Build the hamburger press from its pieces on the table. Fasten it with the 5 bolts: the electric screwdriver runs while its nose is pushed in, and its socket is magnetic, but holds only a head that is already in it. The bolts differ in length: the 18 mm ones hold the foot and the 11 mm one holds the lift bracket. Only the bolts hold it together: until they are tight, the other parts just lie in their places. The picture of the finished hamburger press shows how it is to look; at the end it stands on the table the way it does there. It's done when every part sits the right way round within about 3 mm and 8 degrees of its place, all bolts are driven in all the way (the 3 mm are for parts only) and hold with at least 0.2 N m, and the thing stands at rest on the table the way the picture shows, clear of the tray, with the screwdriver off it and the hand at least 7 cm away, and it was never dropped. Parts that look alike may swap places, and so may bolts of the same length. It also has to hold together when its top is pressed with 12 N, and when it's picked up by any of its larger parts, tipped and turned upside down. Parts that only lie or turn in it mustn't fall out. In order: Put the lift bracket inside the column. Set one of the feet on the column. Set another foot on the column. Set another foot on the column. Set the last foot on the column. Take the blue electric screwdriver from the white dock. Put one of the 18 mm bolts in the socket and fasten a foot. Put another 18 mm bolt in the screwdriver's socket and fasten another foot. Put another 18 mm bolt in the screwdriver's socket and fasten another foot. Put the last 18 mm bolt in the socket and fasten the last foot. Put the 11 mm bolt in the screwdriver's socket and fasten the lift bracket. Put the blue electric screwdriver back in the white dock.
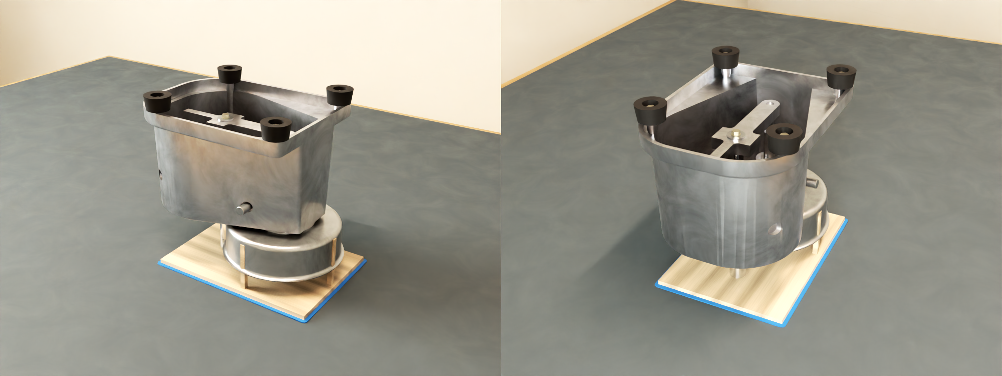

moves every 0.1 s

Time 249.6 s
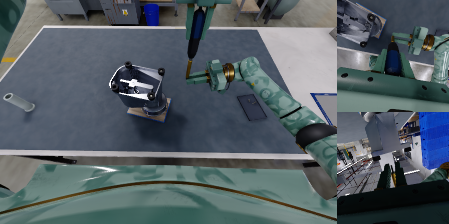C562 R519596339402516492509500400012e605587278 L520555340500600500600500499028e454510312 E501562

hold
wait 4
L500498499499500500500
hold
L500499499
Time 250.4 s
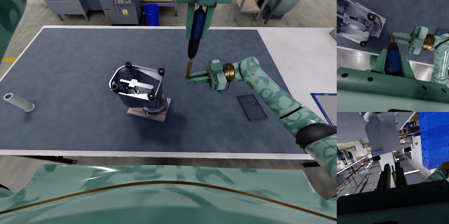C562 R519596339402516492509500400012e605587278 L520555340500600499600500499028e455510312 E501562

hold
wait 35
L500498499
R505499500 L500494499
R513500501 L499487500
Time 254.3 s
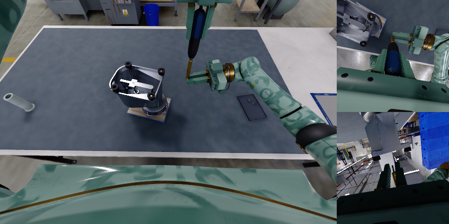C562 R520596339402515491509500400012e605587278 L520555339499600499600501498028e455509312 E501562

R526502501501500497500 L497477500
R536504501501500493504 L493470502
R543506503501500489500 L480468507
R546510504502500484500 L467470512
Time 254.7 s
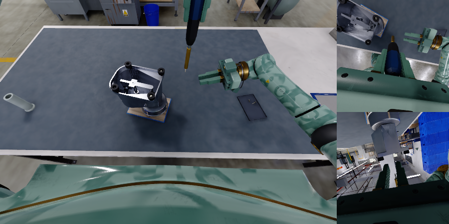C562 R535598341403525492508500400016e612582276 L516543341499600499600501498028e453504310 E501562

R547512503502499481500 L457478516
R547513503502499479500 L452486517
R547514504503499478500 L451493518
R546515505503499477503 L451496518
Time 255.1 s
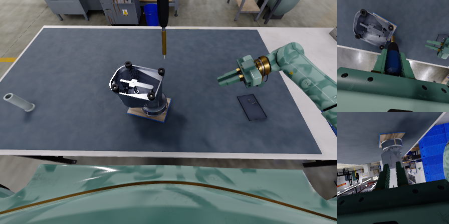C562 R556603342416553493509501400016e621572276 L497536349500600500600500499028e439502309 E501562

R546516505502499476500 L451500517
R547517505502500476500 L452502517
R546517505503499476500 L452505517e471506498
R545516505503499476500 L454508516
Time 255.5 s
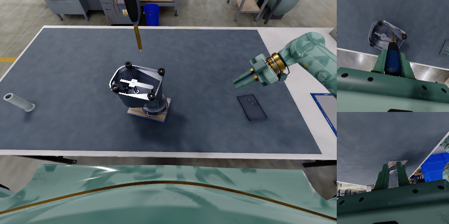C562 R576612345439579494511501401019e624565276 L476538357500600499600500498028e426505309 E501562

R545517505502499476500 L458516514
R545520504502499476505e501499502 L465524512
R545522504502499477500 L478525509
R543524504502499478500 L490523503
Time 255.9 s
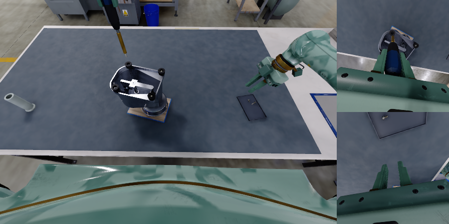C562 R596620347470595496513500401024e625563277 L461547362500600499600500499028e417513309 E501562

R539529503502499480497 L497517499
R533535502502499482500 L498511499
R521535502502500486500 L500504499
R511532500502500490500
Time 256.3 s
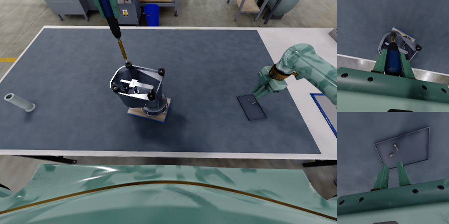C562 R610633348494600498514499401021e622567278 L460553362499600499600501498028e414517310 E501562

R504523499 L500498499
R500515499501499498500
R499507500
R499503499500500500500
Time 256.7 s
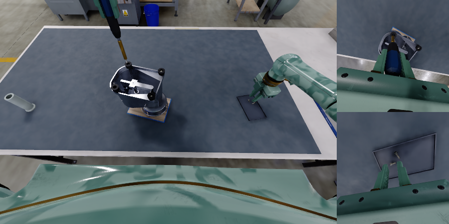C562 R612642348501600499514499401021e620570278 L460553362499600499600501499028e414517310 E501562

R499500499
hold
L500499499
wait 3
L500499499
L500501500
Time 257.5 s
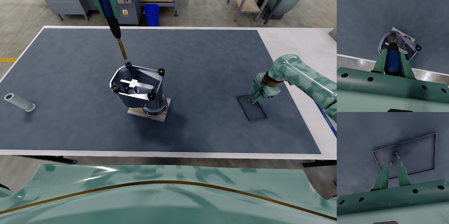C562 R611642348500600499514499401021e620570278 L460553362499600499600501499028e414517310 E501562

L501502501
L501503501
L501504500
L501504500
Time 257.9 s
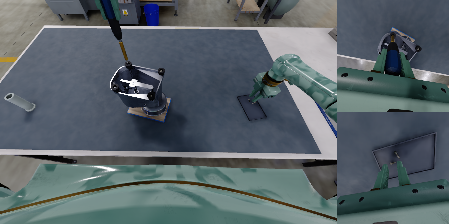C562 R611642348500600499514499401021e620570278 L460555363499600499600501499028e414518310 E501562

L500504500
L500503499
L500502499
L499502499
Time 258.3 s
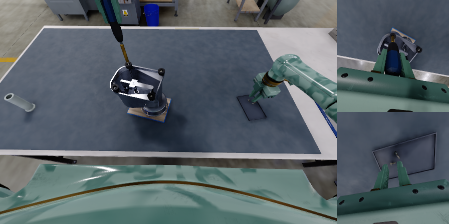C562 R611642348500600499514499401021e620570278 L460557363499600499600501499028e414520310 E501562

L499503499
L500505499
L500507499
L500498500
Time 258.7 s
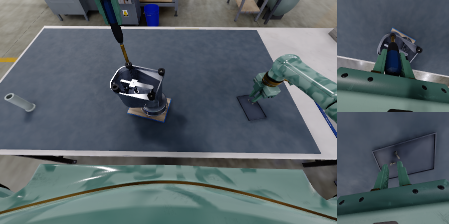C562 R611642348500600499514499401021e620570279 L460558363499600500600501499028e414521311 E501562

hold
hold
hold
hold
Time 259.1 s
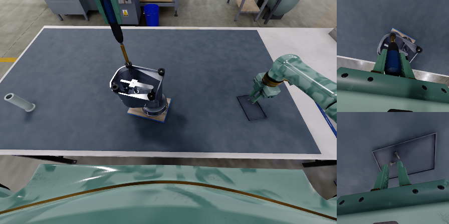C562 R611642348500600499514499401021e620570278 L460558363499600499600501499028e414520310 E501562

hold
hold
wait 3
L500499499
L499501498
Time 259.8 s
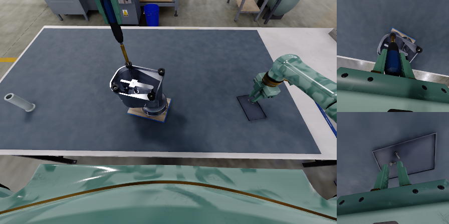C562 R611642348500600499514499401021e620570278 L460558363499600499600501499028e414520310 E501562

L499502498
L499503499
L500503499
L500502499
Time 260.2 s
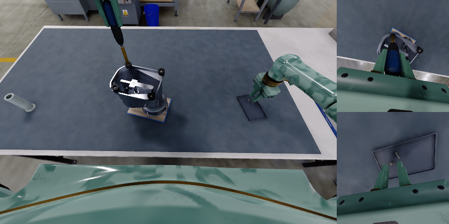C562 R611642348500600499514499401021e620570278 L460560363499600499600501498028e413521310 E501562

L500502499
L500503499
L499503499
L499505499
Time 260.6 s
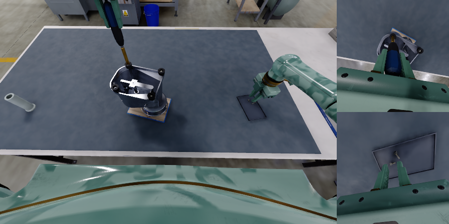C562 R611642348500600499514499401021e620570279 L460561363500600500600500498028e413522311 E501562

L500499500
L500498500
hold
hold
hold
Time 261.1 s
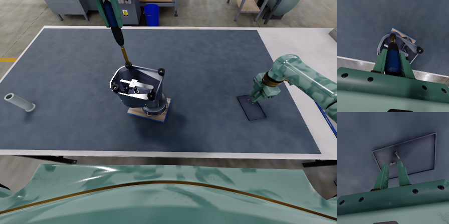C562 R611642348500600499514499401021e620570278 L460560363499600499600500498028e413522310 E501562

hold
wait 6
L499502499
L499504499
L500504499
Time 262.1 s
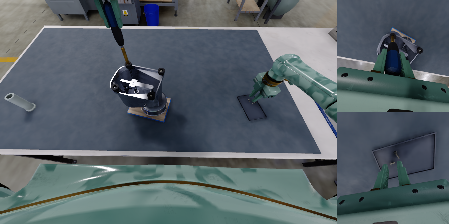C562 R611642348500600499514499401021e620570279 L460561363500600500600500499028e413522310 E501562

L500504500
L500505500
hold
L499505499
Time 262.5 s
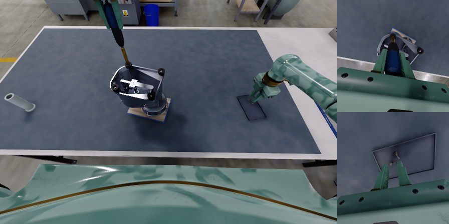C562 R611642348500600499514499401021e620570279 L460561363499600500600501499028e413522311 E501562

hold
L500505500
L500506500
hold
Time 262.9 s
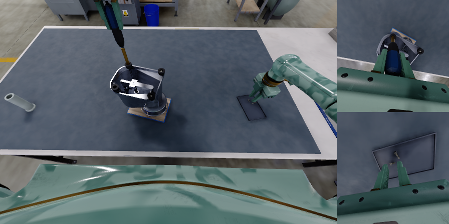C562 R611642348500600499514499401021e620570279 L460562363499600500600501499028e413523311 E501562

hold
L499506500
hold
L500506500
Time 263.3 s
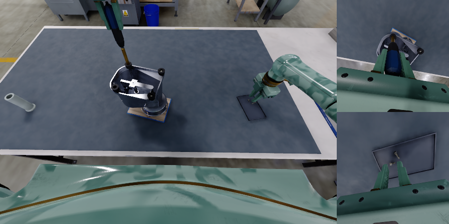C562 R611642348500600499514499401021e620570279 L460562363500600500600500499028e413523311 E501562

L500506500
hold
L499506500
hold
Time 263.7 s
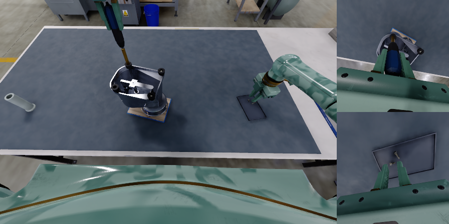C562 R611642348500600499514499401021e620570279 L460562363500600500600500499028e413523311 E501562

L499507500
hold
L500506500
hold
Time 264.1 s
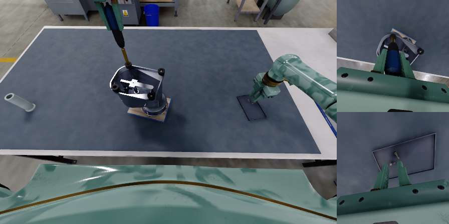C562 R611642348500600499514499401021e620570279 L460562363499600500600501499028e413523311 E501562

L500506500
hold
L499506499
L499506500
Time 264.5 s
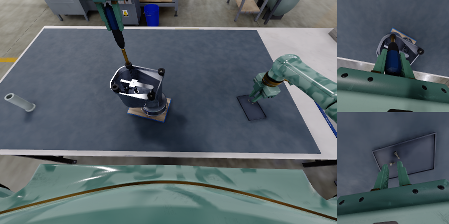C562 R611642348500600499514499401021e620570279 L460563363500600500600500499028e412523311 E501562

L499506500
L500507500
hold
hold
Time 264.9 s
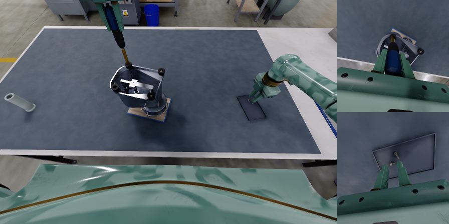C562 R611642348500600499514499401021e620570279 L460563363499600500600501499028e413524311 E501562

hold
hold
hold
hold
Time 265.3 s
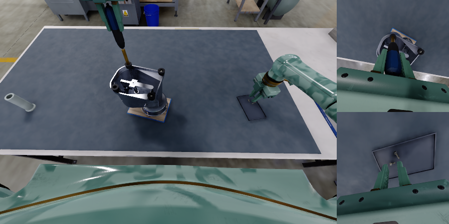C562 R611642348500600499514499401021e620570279 L460563363500600500600500499028e413524311 E501562

hold
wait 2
Le499510501
hold
hold
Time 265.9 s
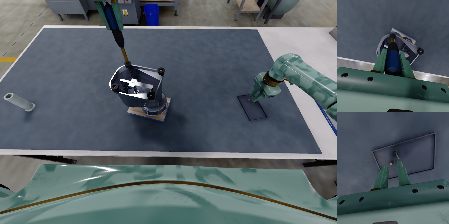C562 R611641348500600499514499401021e620569278 L460562362499600500600501499028e413524311 E501562

hold
hold
hold
hold
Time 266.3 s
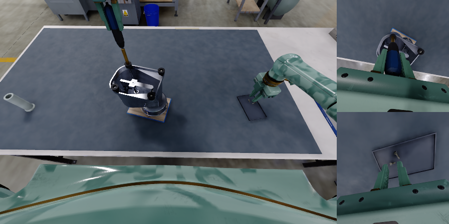C562 R611641348500600499514499401021e620569278 L460562363500600500600500499028e413525311 E501562

hold
hold
hold
hold
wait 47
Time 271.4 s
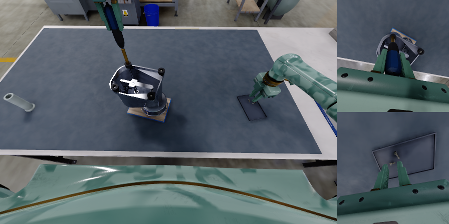C562 R611641348500600499514499401021e620569278 L460562363500600500600500499028e413525311 E501562

hold
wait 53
R500500500500498500500 L499503500
R500499499500493500500 L499498500
R501498498500484500500 L500487500
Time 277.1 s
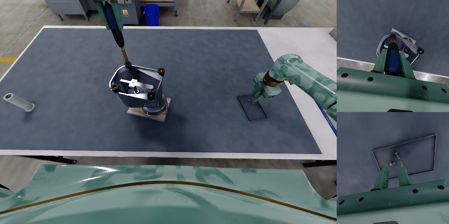C562 R611641348500600499519499402021e621569278 L460561362500600499600500499028e413524311 E501562

R501498498500474500500 L501473499
R501497497500464500503 L508461495
R501497496500456500500 L521459489
R502498496500451500492 L535468485
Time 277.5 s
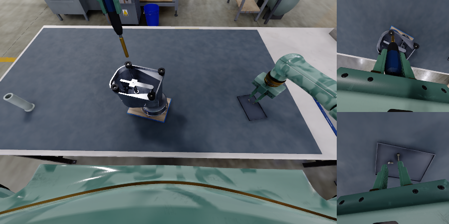C562 R612640347501600499558499418024e622569277 L462550361500600499600500499028e418514310 E501562

R501498497500450500500 L545483481
R501498498500450500500 L550496479
R501498498500450500500 L550503477
R501498497500450500496 L549507477
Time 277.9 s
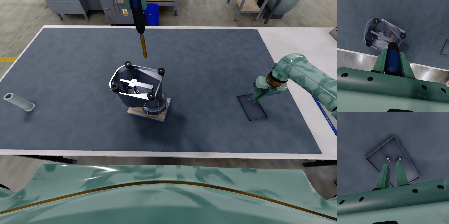C562 R613639346500600500599500490016e622569275 L485544352499600499600501499028e429509311 E501562

R501498497500450500500 L549508477
R501498498500450500500 L548509479
R502498498500449500500 L547511480
R502498497500449500500 L544510481
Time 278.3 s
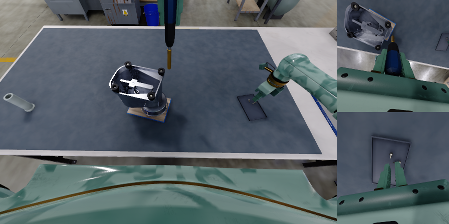C562 R614639345500600500579500562012e623569274 L506549343499600499600501499028e443509313 E501562

R501497497500450500500 L537507484
R500497497500450500503 L527504487
R500498497500450499500 L517502492
R501499497500450499495 L509500495
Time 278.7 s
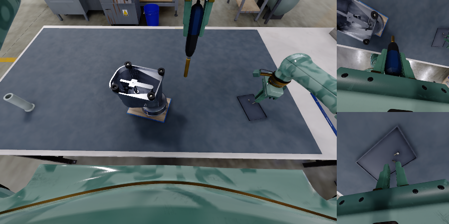C562 R614638344500600500514500599015e623569273 L519552337499600499600501499028e453510312 E501562

R502500497500452500500 L504499498
R501501497500457501500e501497498 L501499499
R500502498500464500500
R500504498501475500500
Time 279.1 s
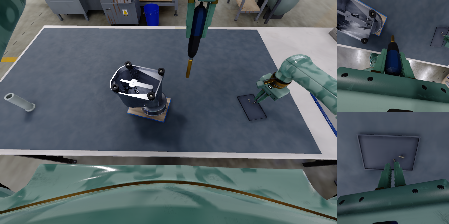C562 R615639343500600500451500587009e624570273 L520552337500600500600500499028e453510312 E501562

R499508499501489500500
R500507500500497500500
R500504499
hold
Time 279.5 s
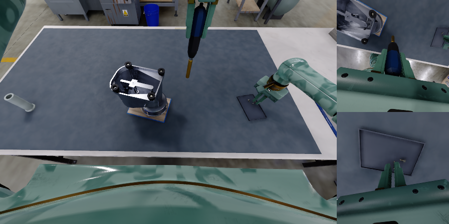C562 R615642343499600500442500582009e623571273 L520552337500600499600500499028e453510312 E501562

hold
hold
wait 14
R499501500500501500500
R500503501
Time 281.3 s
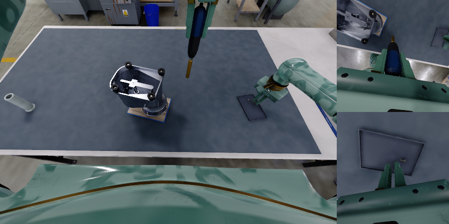C562 R615642343499600500443500582009e623571273 L520552337500600499600500498028e453510312 E501562

R500504501500502500500
R501503501500503500500
R501503501500504500500
R501504501500504500500
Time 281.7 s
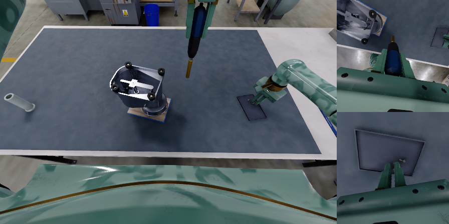C562 R615644344499600500446500584009e622572274 L520552337500600499600500498028e453510312 E501562

R501504501500503500500
R501504500501502500500
R501504500
R501504500500501499500
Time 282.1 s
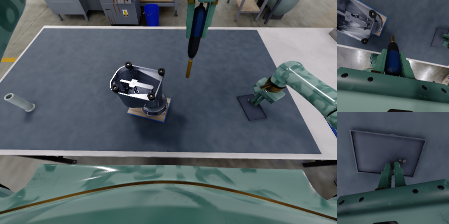C562 R616646344499600500449499586009e621573274 L520552337500600499600500498028e453510312 E501562

R500504500
R500504500500500500500
R500504499
R500504500
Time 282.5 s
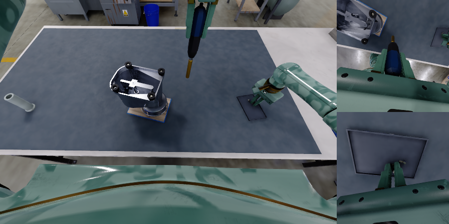C562 R616648344500600500450500586009e620574275 L520552337500600499600500498028e453510312 E501562

R499504500
R500499500
hold
hold
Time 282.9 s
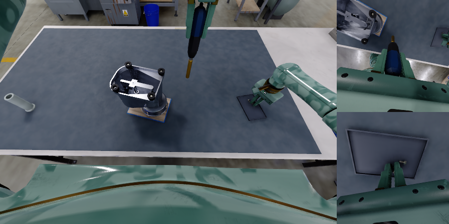C562 R616648344500600500450500586008e620574275 L520552337499600499600501498028e453510312 E501562

hold
hold
hold
R499500500500500500491
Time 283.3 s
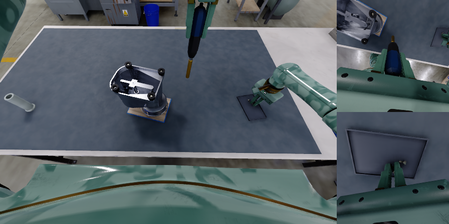C562 R616648344500600500450500586009e620574275 L520552337500600499600500498028e453510312 E501562

hold
hold
hold
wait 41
R500497499
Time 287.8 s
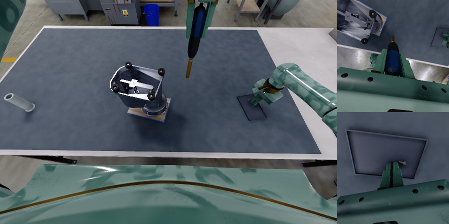C562 R616648345500600500450500586003e620574275 L520552337500600499600500498028e454510312 E501562

R500492499
R499484499500503501500
R496475499499510504500
R491469499498519508500
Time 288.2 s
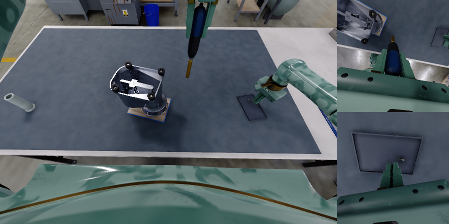C562 R615642344497600500456499590003e622571274 L520552337500600499600500498028e453510312 E501562

R483467499497526511500
R477468500495530512500
R472473499493533513500
R470477498491534513500
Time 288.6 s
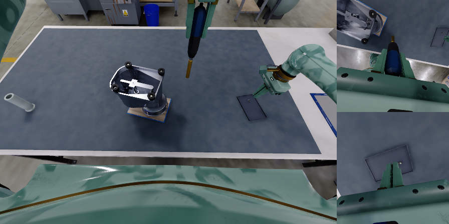C562 R606629344480598499498501600003e625566274 L520552337500600499600500499028e454510312 E501562

R469481497489534514500
R469483498488534514500
R469485498486535514500
R469486498483534514500
